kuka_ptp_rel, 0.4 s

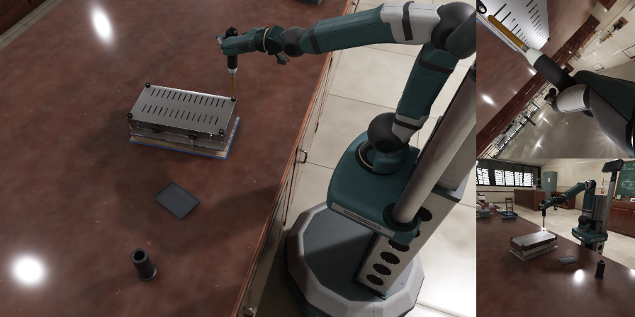R joints -8 -12 129 -16 -91, 585 40 299, 86 -48 -13, 47 87 -13, 0, tips 35 61 104, 20 35 71, 6 34 71. Torso joints 419. Base. Camera 13 847 944, 34 -53 -78, -84 -53 -1

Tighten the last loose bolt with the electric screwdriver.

PTP_REL {A1 -0.04, A2 0.21, A3 0.84, A4 -1.05, A5 0.01}
